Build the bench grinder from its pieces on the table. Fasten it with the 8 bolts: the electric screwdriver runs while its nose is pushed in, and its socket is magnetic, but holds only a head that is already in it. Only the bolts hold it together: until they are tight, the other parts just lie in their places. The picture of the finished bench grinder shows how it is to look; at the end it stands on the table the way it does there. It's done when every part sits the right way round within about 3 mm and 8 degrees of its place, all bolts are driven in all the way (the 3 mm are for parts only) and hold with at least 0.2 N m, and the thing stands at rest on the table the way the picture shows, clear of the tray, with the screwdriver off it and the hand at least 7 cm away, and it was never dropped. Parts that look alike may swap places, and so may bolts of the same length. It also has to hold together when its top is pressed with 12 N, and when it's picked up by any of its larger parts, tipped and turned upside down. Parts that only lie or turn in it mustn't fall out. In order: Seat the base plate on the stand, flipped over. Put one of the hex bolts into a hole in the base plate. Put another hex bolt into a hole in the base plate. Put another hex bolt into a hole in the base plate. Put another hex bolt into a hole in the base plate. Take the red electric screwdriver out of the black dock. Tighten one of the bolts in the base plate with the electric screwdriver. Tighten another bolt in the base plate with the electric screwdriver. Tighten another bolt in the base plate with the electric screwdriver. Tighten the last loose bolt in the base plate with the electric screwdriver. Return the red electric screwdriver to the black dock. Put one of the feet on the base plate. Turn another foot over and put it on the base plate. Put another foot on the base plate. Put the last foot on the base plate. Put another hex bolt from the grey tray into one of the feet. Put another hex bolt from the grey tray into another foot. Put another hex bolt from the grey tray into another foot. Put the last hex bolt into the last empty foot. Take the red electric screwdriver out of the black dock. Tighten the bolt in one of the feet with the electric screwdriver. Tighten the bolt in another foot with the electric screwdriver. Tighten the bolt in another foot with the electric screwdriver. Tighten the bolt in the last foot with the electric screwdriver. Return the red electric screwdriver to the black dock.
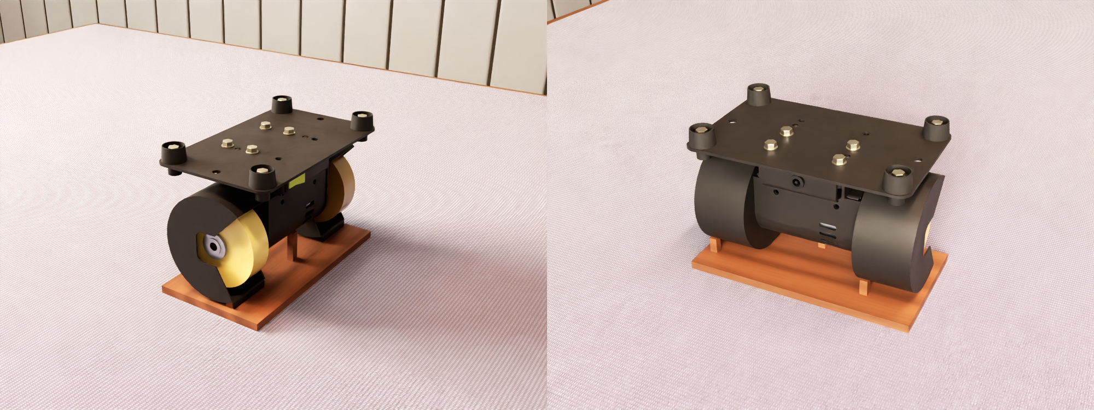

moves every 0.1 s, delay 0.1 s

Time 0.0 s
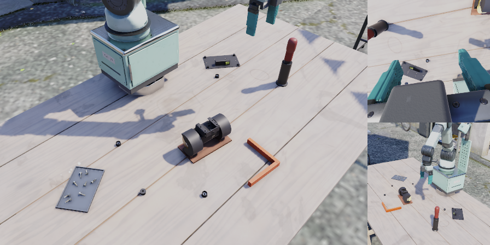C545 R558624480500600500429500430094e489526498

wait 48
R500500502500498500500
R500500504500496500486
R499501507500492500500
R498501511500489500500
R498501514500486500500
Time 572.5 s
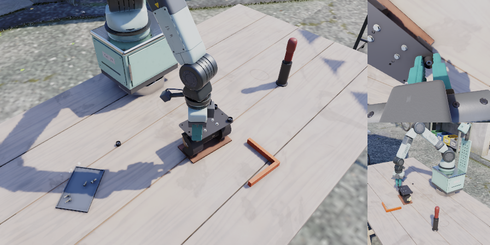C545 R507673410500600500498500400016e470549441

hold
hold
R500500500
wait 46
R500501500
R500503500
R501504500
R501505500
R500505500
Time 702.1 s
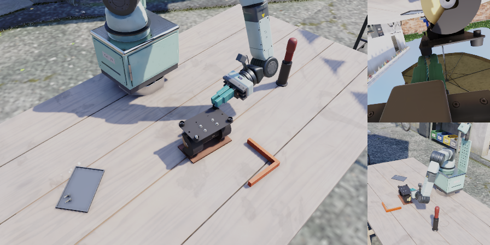C545 R522670443423519438563500422020e536585496

hold
hold
hold
hold
hold
hold
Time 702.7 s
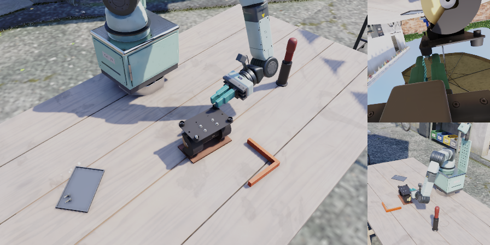C545 R522670443423519438563500422013e536585496

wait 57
R500499500
R500498500
R500495499499500500500
R499493499
R499491499500501500500
R498491498501503499517
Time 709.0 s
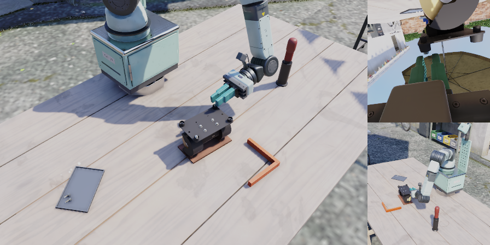C545 R521668443423518438563500422013e535583496

R494491495502507498500
R491493493502510497500
R488495490503513495500
R486496489503515494500
R485497488503517494500
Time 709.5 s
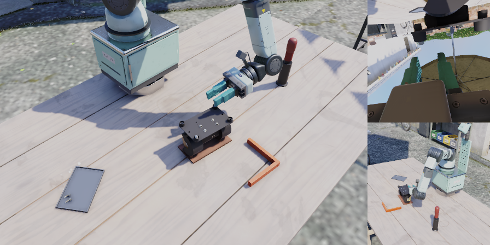C545 R517664439416525453549500413030e532577486

R484499488503518493500
R484499487502518493500
R484499487502518493500
R484500487502518493500
R484500487501518492500
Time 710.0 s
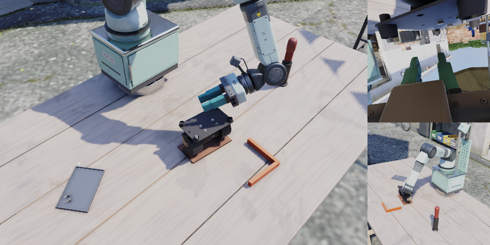C545 R509663433409538483518500402030e525574471

R484500487500518492500
R484500487500518492500
R484501487499518493500
R484501487499518493500
R484502487498518493500
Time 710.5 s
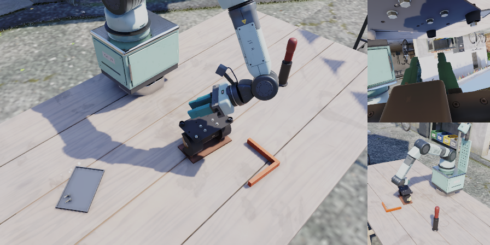C545 R501663426415550513485500401030e515572458

R483502487498518493500
R483502487497517493500
R483502487497517493500
R484502487497517493500
R483502487496518493500
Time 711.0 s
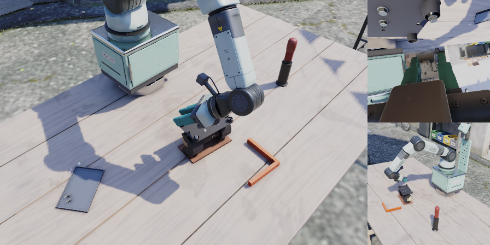C545 R492665419430562536454500411030e504570447

R483503487495518494500
R483503487495518494500
R483503487495518494500
R483503487495518495500
R483504487494518495500
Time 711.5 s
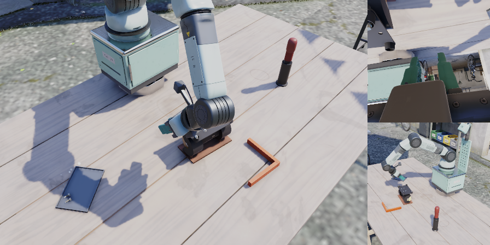C545 R483666412452572550427500431030e492568438

R482504487494518495500
R481504487494518496500
R481505486493517497500
R482506487493517497500
R481506487493518497500
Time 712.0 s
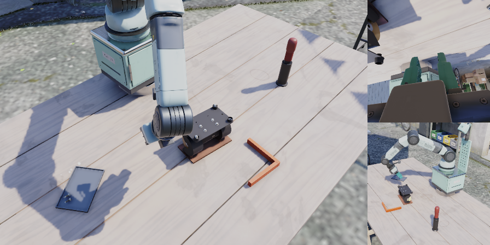C545 R473668404475581553409499459030e479566433

R480506487493518498500
R479506486492518498500
R479506487492517499500
R479506487493517499500
R478507487493518500500
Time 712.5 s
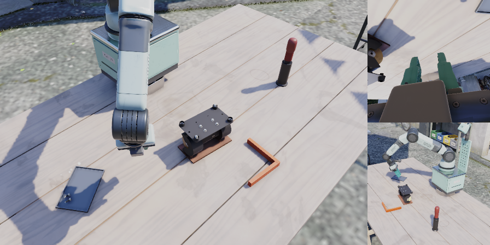C545 R463672397495588546400500490030e468565430

R478507488492518500500
R478507488492518501500
R478507488492518501500
R478508489493517501500
R478507489493516502500
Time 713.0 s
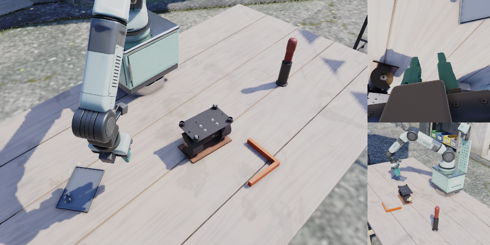C545 R451676390508594533403500524030e459564428

R478507490494516503500
R478507490494516503500
R478508490494516503500
R478508490494515503500
R477508491494516504500
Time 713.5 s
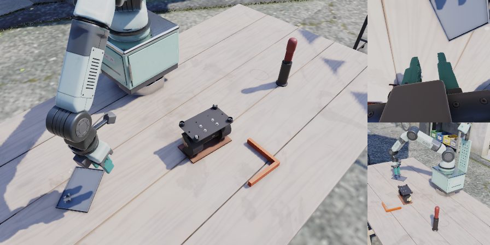C545 R439680385511597519414500551030e454566427

R477509491494516504500
R476510492495516505500
R474510492495517505500
R475510492495517505500
R476509493495516505500
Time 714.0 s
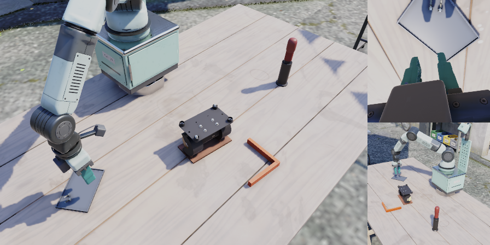C545 R426685380507600506434500575030e450569426

R479508495496513505500
R482507496497511505500
R488505497498508503500
R493502498499505502500
R496501499
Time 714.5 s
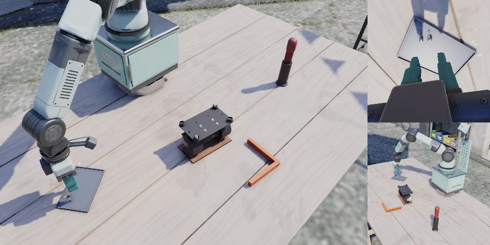C545 R417688377501600500451501587030e449571424

hold
R499501500500500500500
hold
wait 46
R500500500500500500484
R500503500
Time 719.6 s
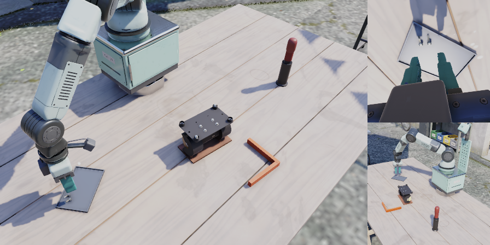C545 R416689377500600500452500588030e449572424

R501507501
R501514502
R501520503
R501519502
R502514502500499500500
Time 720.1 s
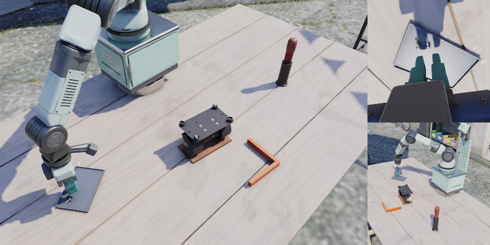C545 R417696378500600500452500587014e448576422

R501508501
R500505501
hold
R500501500
hold
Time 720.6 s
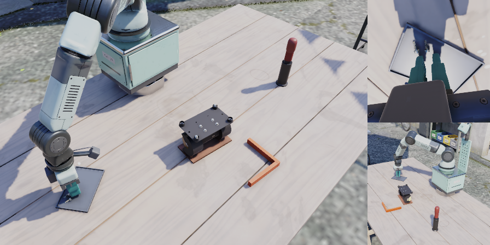C545 R417699378500600500451500587014e448578422

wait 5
R500501500
R500502500
R500504500
R500504500
R500504500
R499504500
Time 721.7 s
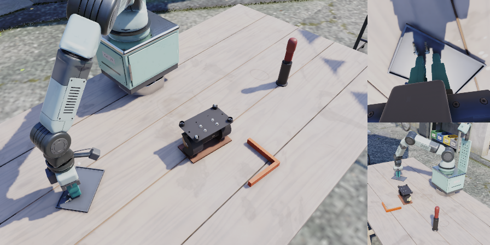C545 R417700378500600500451500587014e448579421

R498503499
R498501499
R498500499
hold
hold
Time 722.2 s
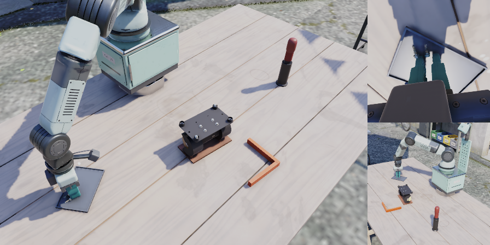C545 R416701378500600500451500587014e447580421

hold
hold
hold
hold
hold
hold
hold
hold
R500500500500500500486
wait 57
R500499500
R500498500
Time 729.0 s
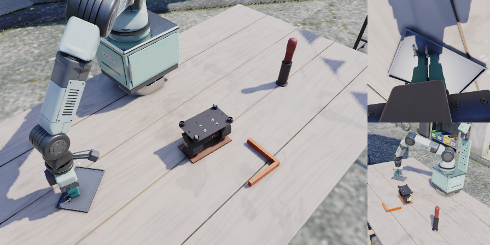C545 R416701378500600500451500587007e447580421

R500495500
R500493500
R504490501501500499500
R508487502502500497500
R516483504503501494500
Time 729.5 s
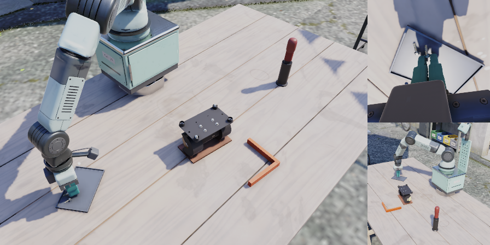C545 R417697378501600501451500587007e448577422

R525481508505501491500
R535479511506500488500
R542478513508500486500e505486506
R545477515509501484500
R545477516509501483500
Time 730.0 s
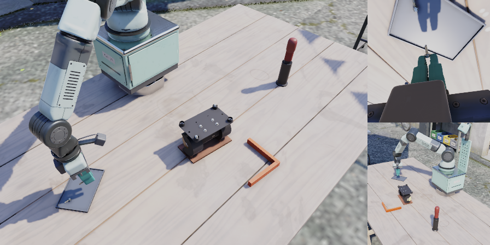C545 R434687384521597512452500588007e449569426

R543479517509501483500
R544480517509500483500
R543482519509500483500
R539483520508501484500
R536485520508501484500
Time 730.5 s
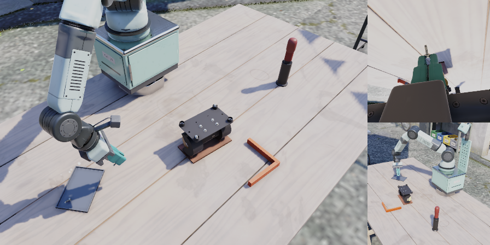C545 R457676394548584526453500588007e448564428

R534486520508500484500
R533487521508500484500
R532489522508501485500
R532490522508501485500
R531491522508501485500
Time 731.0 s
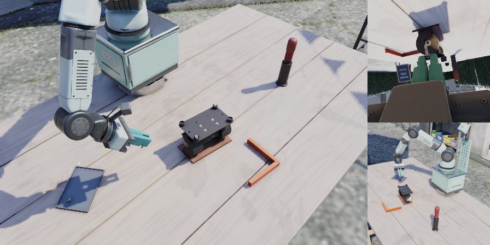C545 R475669405569563536454500589007e445565428

R530492523508501484500
R530493525508501483500
R528494525507500484500e498514494
R525496523507500485500
R521496520507500487500
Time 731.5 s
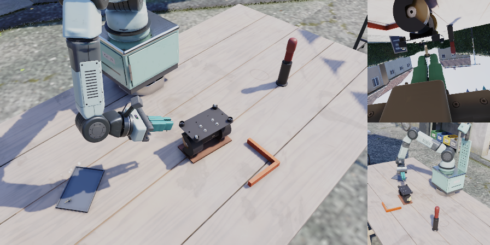C545 R490665418583535543454500589007e443571425

R517497517506501489500
R511499512503501492500
R507500508502500495500
R503500504
hold
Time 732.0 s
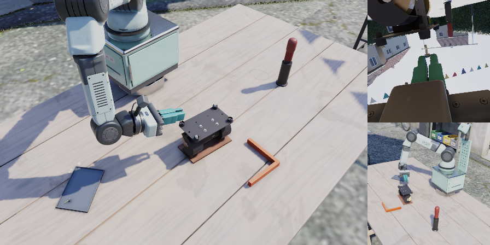C545 R497664425588518544455500589007e442576423

hold
R500500500
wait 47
R500501500
R501503500
R501504500
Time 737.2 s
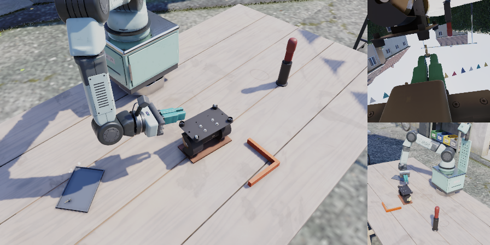C545 R497665425588518544455500589007e442576423

R500504500
R500505500
R500505500
R500504500
hold
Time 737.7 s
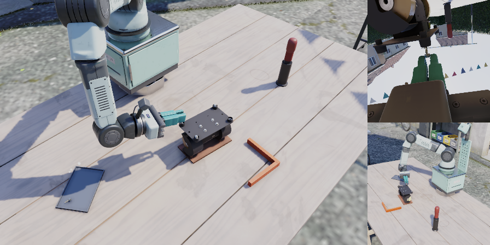C545 R497667425588518544455500589007e442578422

R500501501
R500501501
R500502500
R500503500
R500503500
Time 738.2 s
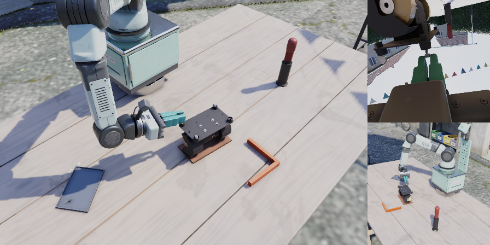C545 R497668426588518544455500589007e442579422

R500502500
R500502500
R501502500
R501502499
R500502499
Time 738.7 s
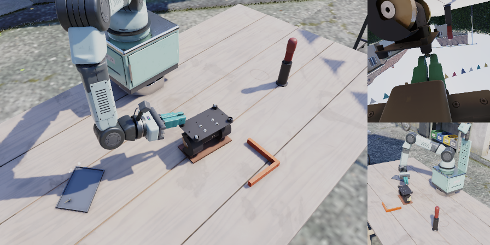C545 R497669425588518544455500589007e442580421

R500502500
R500502500
R500502500
hold
hold
